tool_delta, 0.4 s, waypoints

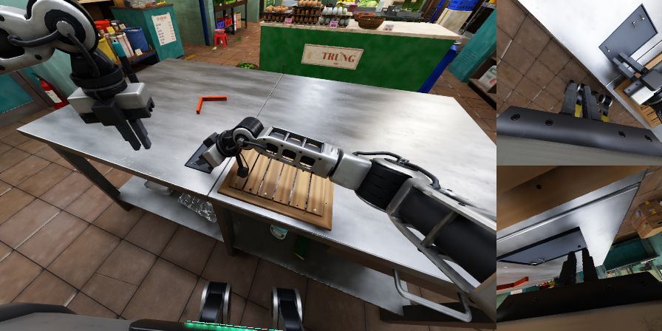R -146 385 366, -70 67 24, -41 -11 -91, 12. L -242 252 291, 0 100 0, 98 0 18, 12. Base. Head 4 48. Camera 1183, 0 75 66, 100 0 0

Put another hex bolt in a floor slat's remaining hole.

R491499532506500505500 B500500500 E499500
